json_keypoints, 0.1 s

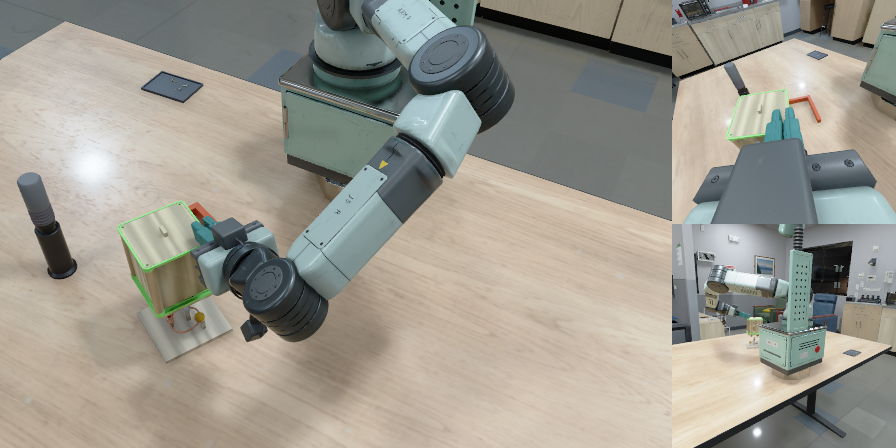R 438 -31 219, -43 -85 -31, -89 45 2, 6. Camera 950 440 893, -63 -34 -70, -48 88 1
{"arm": {"points": [489.5, 71.0, 255.6, 449.3, -36.6, 218.6, 425.9, -24.8, 219.1]}}

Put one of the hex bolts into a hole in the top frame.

{"arm": {"points": [489.4, 71.1, 255.6, 456.0, -39.9, 218.5, 419.2, -21.5, 219.3]}}
